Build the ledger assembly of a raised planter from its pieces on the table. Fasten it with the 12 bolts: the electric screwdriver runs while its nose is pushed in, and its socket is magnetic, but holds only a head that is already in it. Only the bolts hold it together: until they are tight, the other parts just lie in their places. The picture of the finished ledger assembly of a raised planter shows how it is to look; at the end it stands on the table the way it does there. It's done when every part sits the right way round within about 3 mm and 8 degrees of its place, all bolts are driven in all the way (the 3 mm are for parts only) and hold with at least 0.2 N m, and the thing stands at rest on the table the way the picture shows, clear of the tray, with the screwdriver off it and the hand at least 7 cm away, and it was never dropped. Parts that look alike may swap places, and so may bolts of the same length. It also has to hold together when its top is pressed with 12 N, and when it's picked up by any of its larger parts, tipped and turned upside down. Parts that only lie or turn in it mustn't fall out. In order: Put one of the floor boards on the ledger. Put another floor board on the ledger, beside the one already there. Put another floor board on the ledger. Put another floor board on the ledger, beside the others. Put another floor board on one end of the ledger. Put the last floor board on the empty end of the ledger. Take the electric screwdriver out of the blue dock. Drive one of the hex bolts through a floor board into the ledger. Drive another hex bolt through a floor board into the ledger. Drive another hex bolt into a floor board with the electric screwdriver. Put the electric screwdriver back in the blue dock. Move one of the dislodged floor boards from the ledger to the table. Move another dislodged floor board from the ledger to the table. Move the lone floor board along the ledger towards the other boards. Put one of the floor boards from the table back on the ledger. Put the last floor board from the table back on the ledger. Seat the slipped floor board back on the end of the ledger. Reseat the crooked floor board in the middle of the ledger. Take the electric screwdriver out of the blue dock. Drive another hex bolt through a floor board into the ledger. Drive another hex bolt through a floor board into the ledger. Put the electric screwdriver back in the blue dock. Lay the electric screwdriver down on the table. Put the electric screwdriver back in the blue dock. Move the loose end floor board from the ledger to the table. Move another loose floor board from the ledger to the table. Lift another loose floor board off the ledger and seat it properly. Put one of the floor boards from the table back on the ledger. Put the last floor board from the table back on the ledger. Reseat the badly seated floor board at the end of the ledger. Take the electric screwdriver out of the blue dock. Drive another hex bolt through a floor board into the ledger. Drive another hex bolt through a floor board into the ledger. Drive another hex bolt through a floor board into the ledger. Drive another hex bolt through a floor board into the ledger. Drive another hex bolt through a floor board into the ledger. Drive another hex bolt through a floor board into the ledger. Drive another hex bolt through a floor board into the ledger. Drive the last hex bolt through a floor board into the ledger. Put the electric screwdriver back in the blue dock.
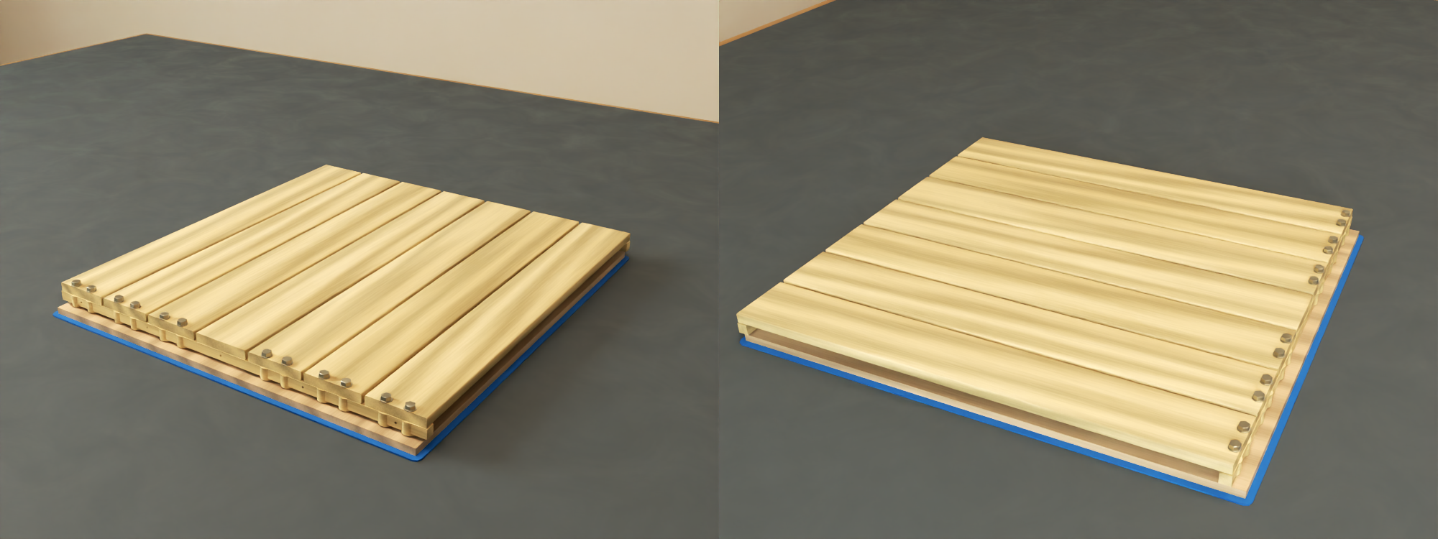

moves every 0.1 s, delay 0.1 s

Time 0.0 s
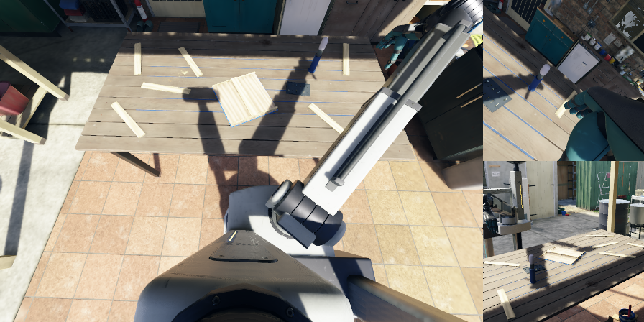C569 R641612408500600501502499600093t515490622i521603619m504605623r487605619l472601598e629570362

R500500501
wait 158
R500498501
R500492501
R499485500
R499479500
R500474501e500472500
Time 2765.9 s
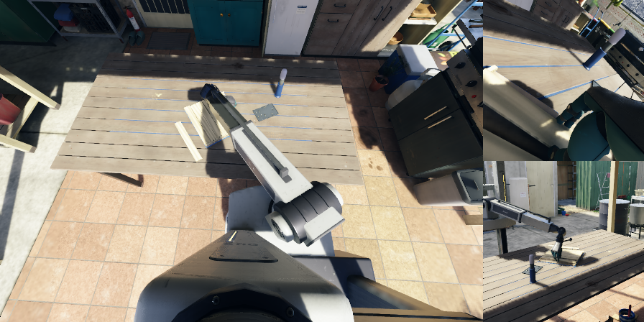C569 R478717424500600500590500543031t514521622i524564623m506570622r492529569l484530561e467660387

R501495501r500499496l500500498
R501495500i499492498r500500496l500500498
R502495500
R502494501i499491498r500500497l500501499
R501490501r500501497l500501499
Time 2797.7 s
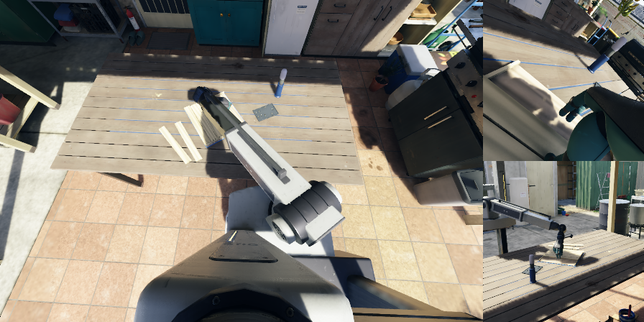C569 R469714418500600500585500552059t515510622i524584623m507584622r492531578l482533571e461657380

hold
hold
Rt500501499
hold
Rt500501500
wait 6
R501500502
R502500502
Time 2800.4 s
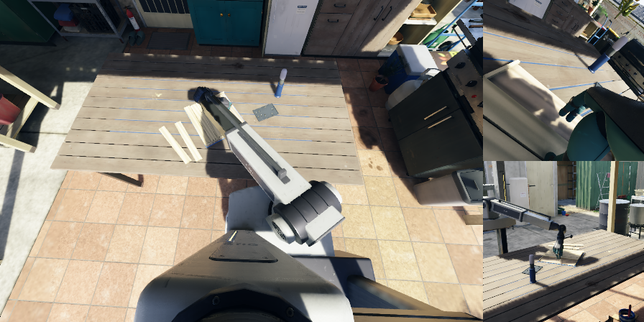C569 R469715418500600500585500552058t515511622i524584623m507584622r492531578l482533571e461658381

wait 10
R501501501
R502501501
hold
R502501501
R502501501
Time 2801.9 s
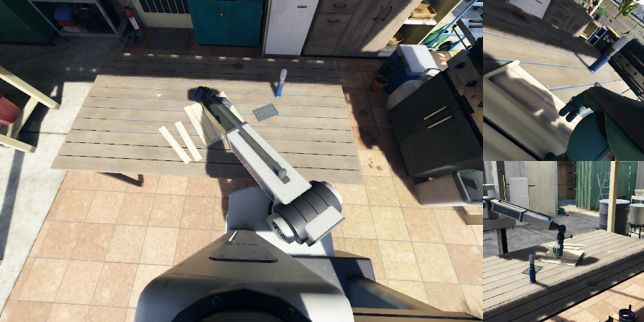C569 R470715419500600500585500552059t515510622i524584623m507584622r492531578l482533571e462658381

R502501501
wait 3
Rt500502499
hold
R501501501
Rt500501500
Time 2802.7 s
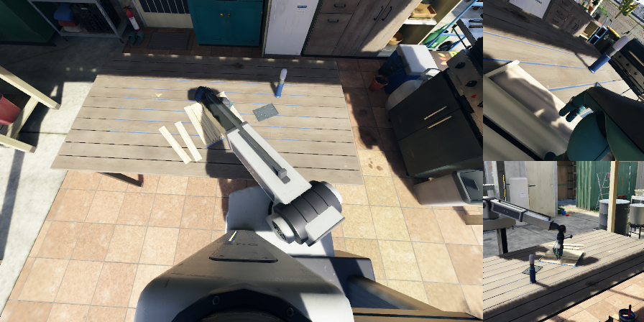C569 R470715419500600500585500552057t515512621i524584623m507584622r492531578l482533571e462658381

hold
R502501501
hold
R503501501
hold
Rt500500501
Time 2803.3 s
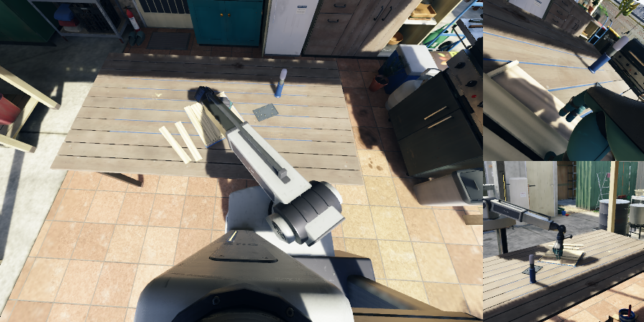C569 R471715419500600500586500552058t516511622i524584623m507584622r492531578l482533571e463658381

hold
hold
Rt499500500
hold
hold
hold
hold
hold
Rt498500500
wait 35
R502501501
R503501501
R504501501
R504501502
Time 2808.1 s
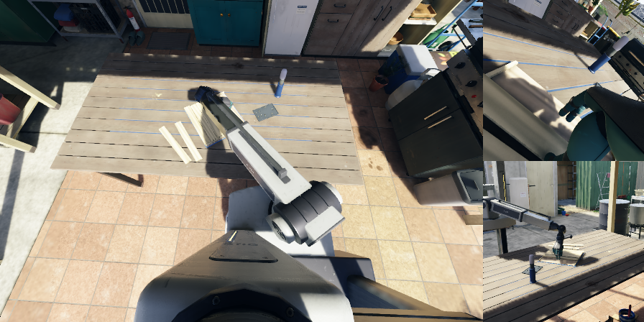C569 R471715419499600500586501552059t515510622i524584623m507584622r492531578l482533571e463658382

R503500502
R503500502
R503500502
R503501502
R503501501t499501500
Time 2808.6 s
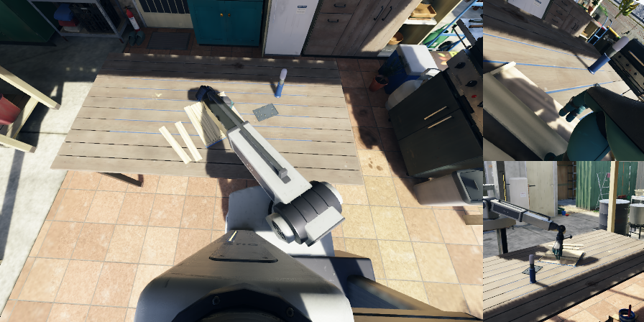C569 R473715420500600500586500552059t514510622i524584623m507584622r492531578l482533571e464658382

R503501501
hold
Rt499502499
hold
Rt499503499
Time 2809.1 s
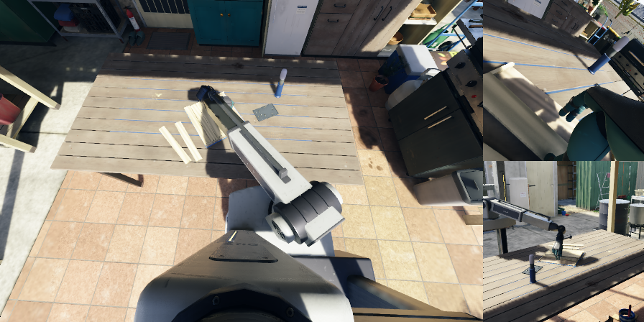C569 R473715420500600500586500552058t515511622i524584623m507584622r492531578l482533571e465658383

Rt499502500
hold
hold
Rt500500501
R501499501
R501497500
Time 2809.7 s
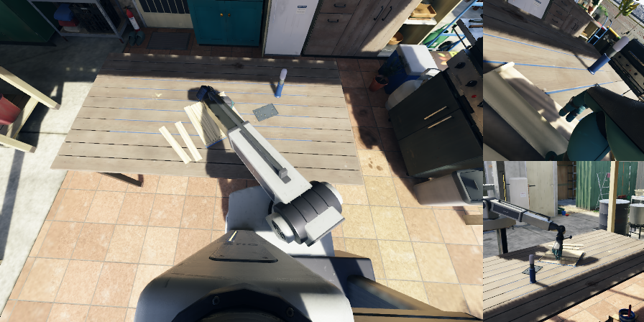C569 R473715420500600500586500552057t514512622i524584623m507584622r492531578l482533571e465658382

R501495500t500499500
R501493501
R501492501
R500493501
R500495500
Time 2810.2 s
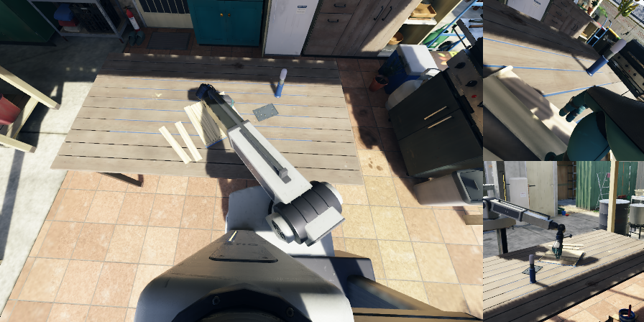C569 R473712420500600500585500552058t514511622i524584623m507584622r492531578l482533571e465655382

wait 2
R501500501t501502499i500497500m500498500
Rt501505499i500495500m500495500
Rt501502500i500498500m500500501
Rt500505500i500497500m500499500r500500499l500500499
Rt501510499i499495500m500496499r500499496l501499496
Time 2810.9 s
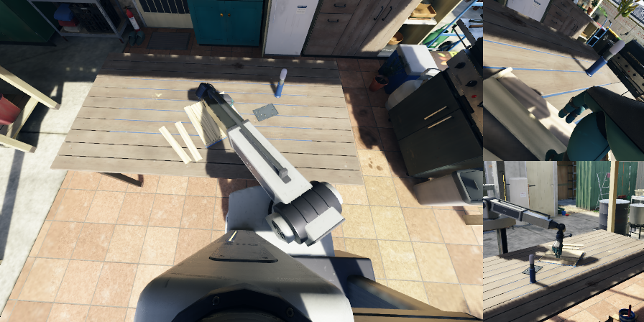C569 R473711420500600500585500552052t515514622i524581623m507582623r492531578l482533571e465655382

Rt501515498i499492500m499492499
Ri499493500r500499496l502499496
Rt500508498i500495499m500494499r500499496l501499496
Rt499489502i501505500m500504501r499501503l499500502
Ri501507500r499501503l499500502
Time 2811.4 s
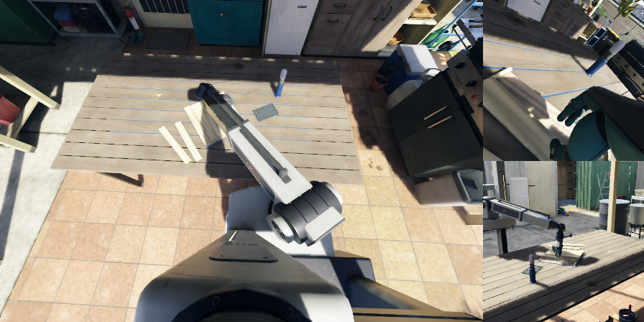C569 R473711420500600500585500552028t516530620i523572622m506573622r492530573l483531565e465655382

Rm500505501
Rr500501502l500501503
Rl500501503
hold
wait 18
R500501499500501500500
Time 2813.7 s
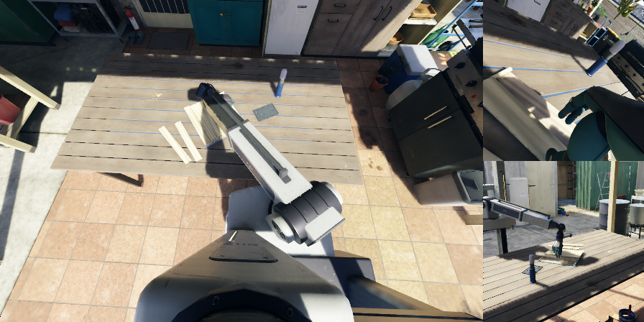C569 R473711420500600500586500552048t515516622i524579623m506579623r491532578l482532570e465655382

R497504497500504500500
R494506495500507500500
R494506494500507500500
R496505494500506500500
hold
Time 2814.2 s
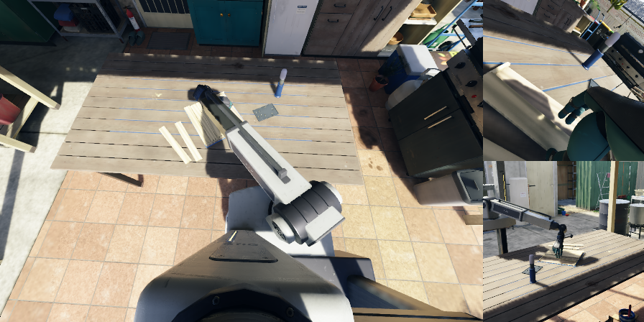C568 R474709421500600500591500541048t515516622i524579623m506579623r491532578l482532570e464652386

R500500500
hold
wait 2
R501501501
R501502501500501501500
hold
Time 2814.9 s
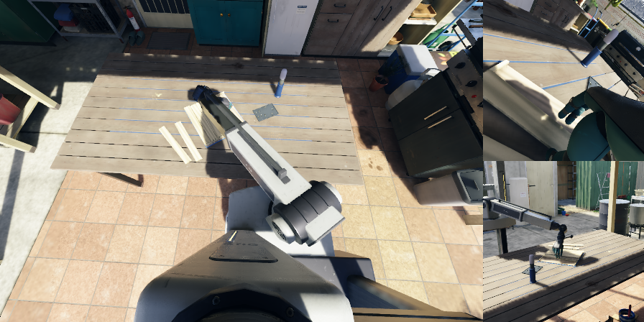C569 R470715417500600500591500542048t515516622i524579623m506579623r491532578l482532570e460658382

R501502501500500500500
R501502501
R501503500
R501503500
R501502501
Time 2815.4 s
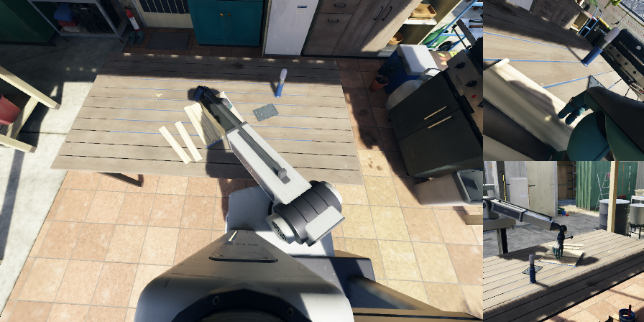C569 R470716417500600500591500542048t515516622i524579623m506579623r491532578l482532570e460659382

R501502501
R501502501
R501502500
R501502500
R501502500
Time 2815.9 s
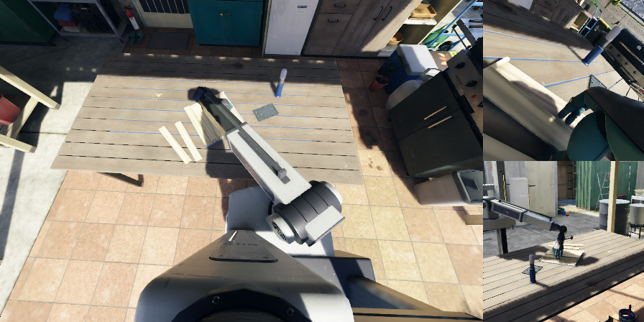C569 R470717417500600500591500542048t515516622i524579623m506579623r491532578l482532570e460660382

R501502500
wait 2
R501500501
hold
Rt500502500i500499500m500499500
Rt500505500i500495500m500495500
hold
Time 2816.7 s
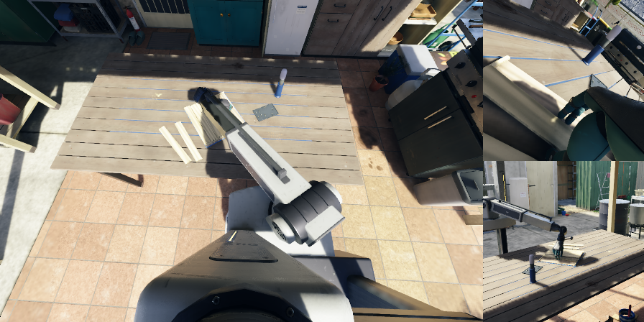C569 R470718417500600500591500542046t515517622i524579623m506578623r491532578l482532570e460660382

Rt500504500i500495500m500495500
Rt500504500i500496500m500495500
Rt500499500i500496500m500495500
Rm500501500
Ri500496500m500502500
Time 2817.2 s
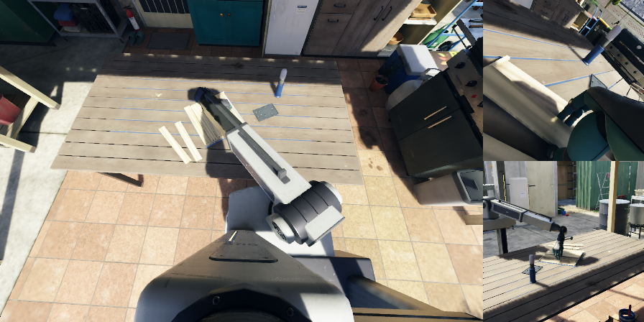C569 R471718417500600500591500542036t515521622i524572623m506571623r491532578l482532570e461660383

hold
Ri500496500
Ri500496500
Ri500496500
Ri500495500
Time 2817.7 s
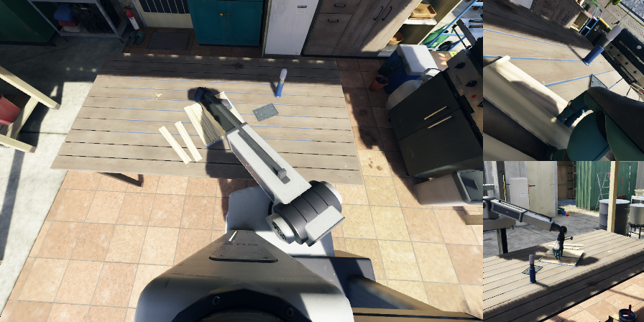C569 R470718417500600500591500542037t515519622i524567623m506573623r491532578l482532570e461660383

Ri500495500
Rt500507499i499498500m500497500
Rt501512498i499497499m500495499r500499497l501500497
Rt501517496i499494498m500493498r500499496l501499496
Rt501513497i499492498r500499496l502499496
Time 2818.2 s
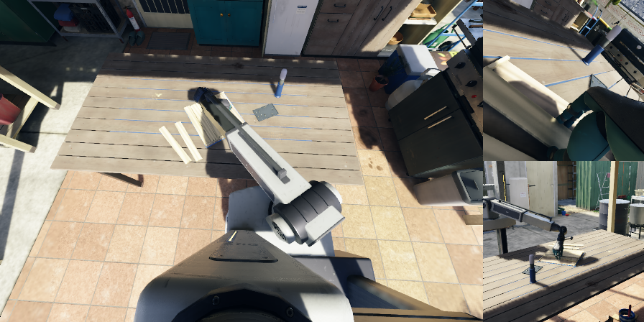C569 R470718417500600500591500542032t515522622i524566623m506571623r491531577l482532569e460660382

Ri499490498m500494498r500499496l501499496
Rr500499496l501499496
R501498500t501512497r500499496l501499496
R500497500m500495499r500499496l501499496
R500496500t502513497r500499496l501500496
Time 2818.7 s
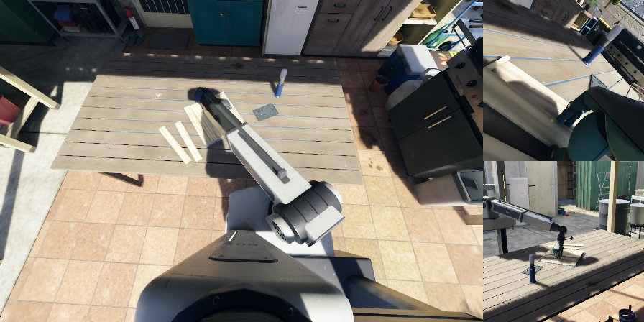C569 R471717417500600500591500542031t514522622i524565623m506570622r491530571l484530562e460660382

R501495500r500499496
R501494500r500500496l500500498
R501494501r500500496l500500498
R501491501r500500496
R500486501l500501499
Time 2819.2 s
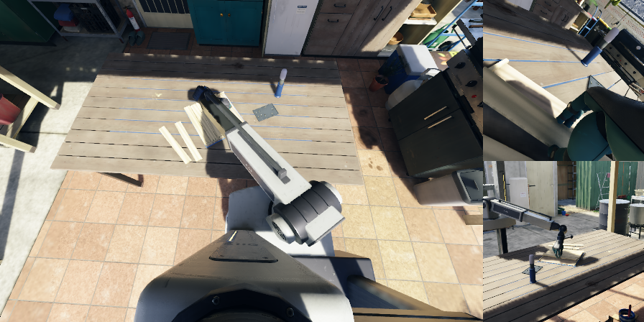C569 R470714417500600500591500542031t515521622i524565623m507570623r492529566l484530558e461657382

R500484500r500500497
R500483500
R501488500
R501495501
R501499501
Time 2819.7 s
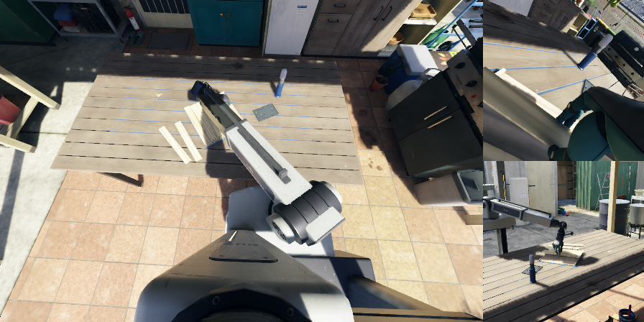C569 R470707417500600500591500542031t515521622i524565623m507570623r492529564l484531556e460651382

hold
Rt503513497
hold
hold
Ri498491498
Rt501514497
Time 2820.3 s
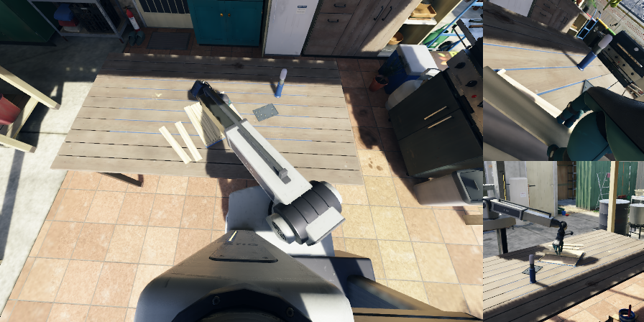C568 R473702421500600500591500541031t516521622i524565623m507569622r492529564l484531556e463646386

hold
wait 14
Rt501513497
hold
R501501501
R504505502
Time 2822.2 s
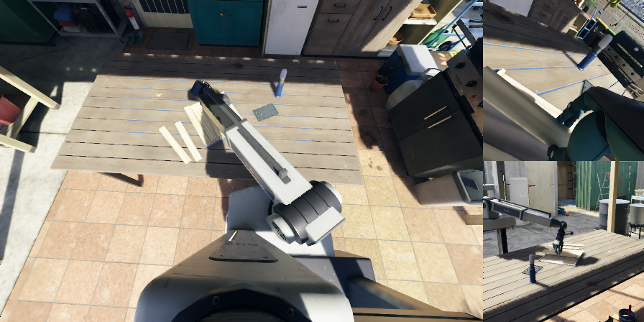C568 R473702421500600500591500541031t515521622i524565623m507569622r492529564l484531556e463647386

R507508503500499500500
R511508506
R516506510500498500500
R521502514500497500500
R525499516500497500500
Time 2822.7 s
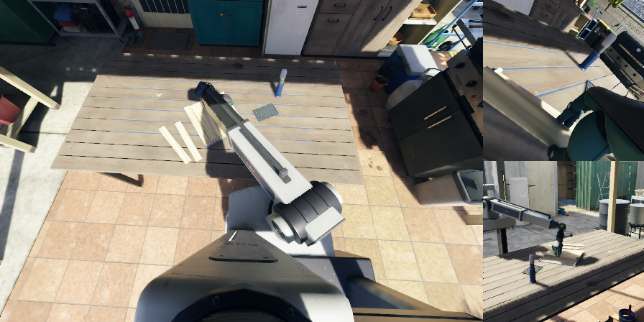C568 R479706425500600500590500543031t515521622i524565623m507569622r492529564l484531556e470649389

R528499517500497500500
R529500517500497500500
R528500518500497500500
R526500518500497500500i499492498
R522501515
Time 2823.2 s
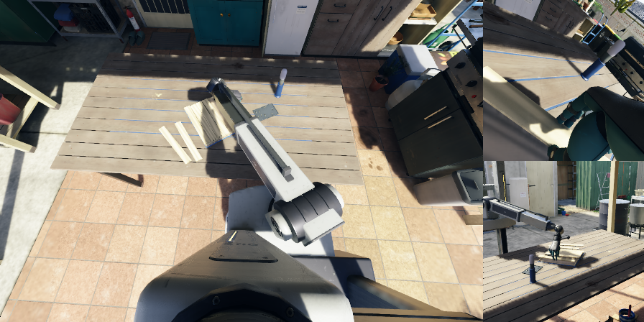C569 R490711430500600500587500549031t515521622i524565623m507569622r492529564l484531556e480654392

R518501512501498500500
R515500510
R511501507500499500500
R505507503
R502512501
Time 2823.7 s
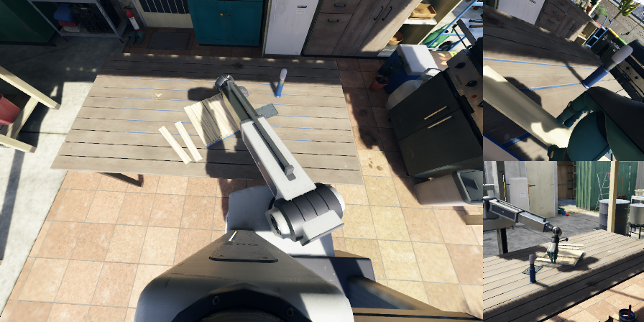C569 R498712435500600500586500552031t515521622i524565623m507569622r492529564l484531556e486656396

R500514500
R500512500
R501506500m499495499
hold
R501500500
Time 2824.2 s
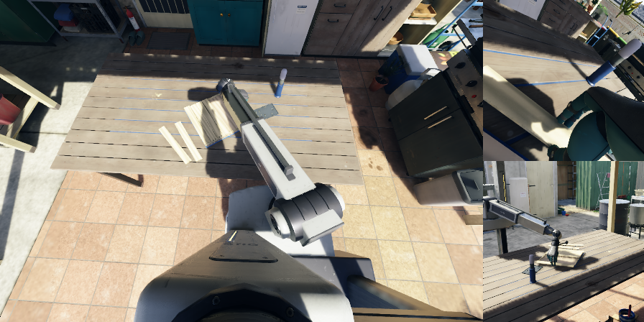C569 R498717435500600500586500552031t515521622i524565623m506569623r492529564l484531556e485660396

hold
Rt501513497
R501501501
R501502501
R501503500
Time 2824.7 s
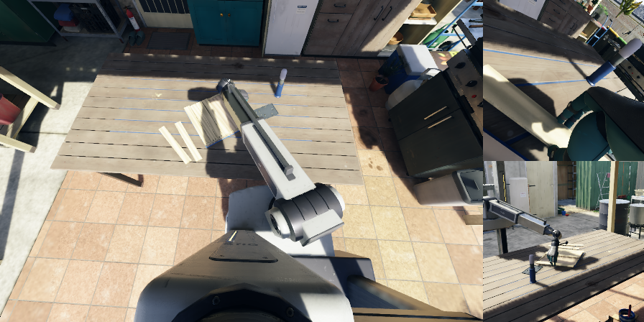C569 R498718435500600500586500552031t515521622i524565623m506569623r492529564l484531556e485660396

R502503500
R502503500
R501502501
R501502501
R501502500t501513497
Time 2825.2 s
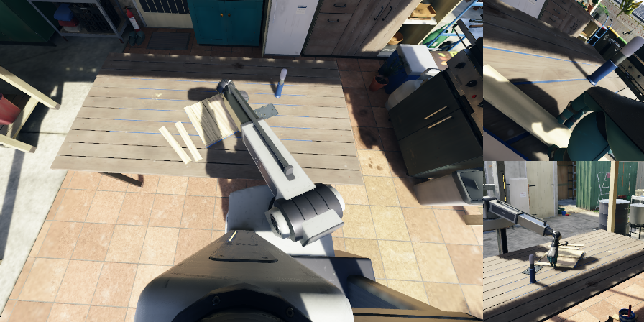C569 R498719435500600500586500552031t515521622i524565623m506569623r492529564l484531556e486662396

R501502500
R501502500
R500503500
R501500500
Rm500495498
hold
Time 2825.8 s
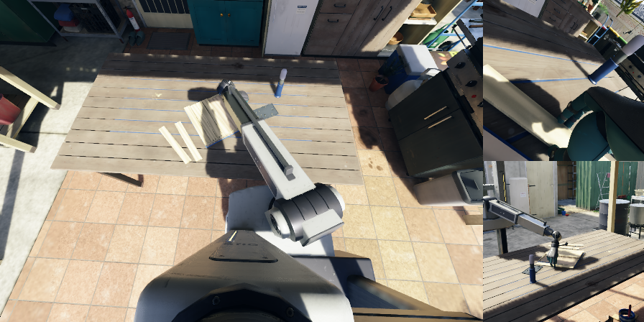C569 R498720435500600500586500552031t515522622i524565623m506569623r492529564l484531556e486663396

hold
hold
hold
Rt501510498i499493499m500496499r500500499
Rt500504500i500497500m500499500
Rt500499500i500501500m500501500r499500500
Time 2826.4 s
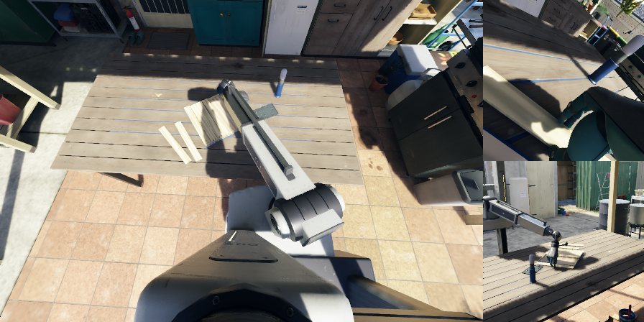C569 R498720435500600500586500552031t515521622i524566623m506570623r492529564l484531556e486662396

Rr499500500
Rt500499500m500501500r500500499
Rt500499500i500501500r501500500
Rt500497500i500503500m500503500
Rt500493500i500509500m500506500r500500503l500500502
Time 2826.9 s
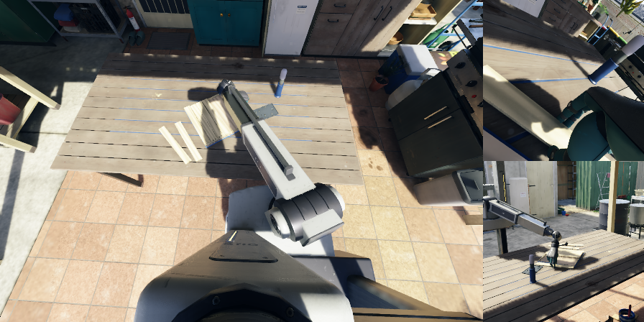C569 R498720435500600500586500552035t515520622i524568623m506572623r492529564l484531557e486662396

Rt500490500i500513500m500508500r500499505l500499506
Rt501491500i500510500r499501509l499500507
Rt501493500r499501506l500500507
Rr500501504l499501507
Ri499502500r500502506l499502507
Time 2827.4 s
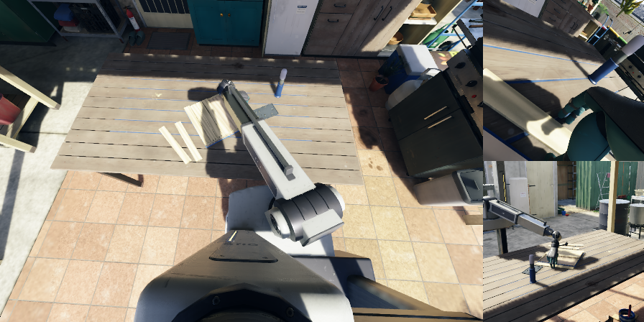C569 R498720435500600500586500552056t515509622i524580623m506580623r491529573l483531565e486663396

Rt500504500i499500500
hold
Rt499505500
Rt500503500i500501500m500499500
Rt500507499i500499500m500496499r500500497l501499499
Rt501511499i500496500m500494499r500499496l501499496
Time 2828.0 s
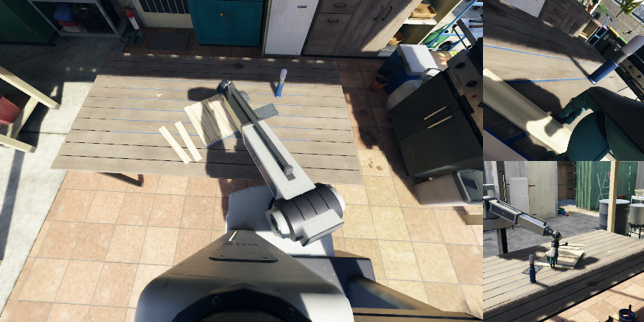C569 R498720435500600500586500552052t515513622i523581623m506580623r491531578l482533570e486662396

R500496500t501511498i500495500r500499496l502499496
R500490500m500495500r500499496l502499496
R500484500t499493501i500502500m500505501r500501503l500501502
R500480500r500501503l500500504
R500486500l500500504
